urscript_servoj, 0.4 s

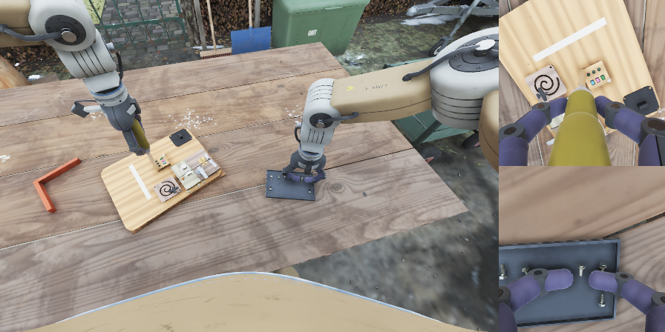R joints 91 6 -126 77 -58 6 -97, 410 -165 6, -2 -7 -100, -16 -98 7, 14, tips 0 -16 130, 0 14 130. L joints 110 28 -118 89 -73 15 -17, 439 280 157, 0 4 -100, 97 24 1, 22, tips 0 19 145, 0 -20 146. Torso joints 488. Base. Head 0 57. Camera 93 1 584, 54 0 -84, 0 -100 0
servoj([1.5867, 0.0984, -2.1967, 1.3499, -1.0209, 0.1100, -1.6907]) # right
rq_move(228) # right
set_thumb([0.000, -0.016, 0.130]) # right
set_index([0.000, 0.014, 0.130]) # right
servoj([1.9228, 0.4912, -2.0680, 1.5555, -1.2691, 0.2667, -0.3021]) # left
rq_move(210) # left
set_thumb([0.000, 0.019, 0.145]) # left
set_index([0.000, -0.020, 0.146]) # left
set_torso([0.488])
set_base([0.000, 0.000, 0.0000])
set_head([-0.0012, 0.9943])

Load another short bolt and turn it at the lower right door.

servoj([1.6094, 0.1067, -2.1854, 1.3733, -1.0366, 0.1173, -1.6825]) # right
rq_move(231) # right
set_thumb([0.000, -0.015, 0.130]) # right
servoj([1.9212, 0.4916, -2.0686, 1.5570, -1.2672, 0.2631, -0.3012]) # left
rq_move(240) # left
set_thumb([0.000, -0.010, 0.130]) # left
set_index([0.000, 0.024, 0.120]) # left
set_base([0.000, 0.000, -0.0006])
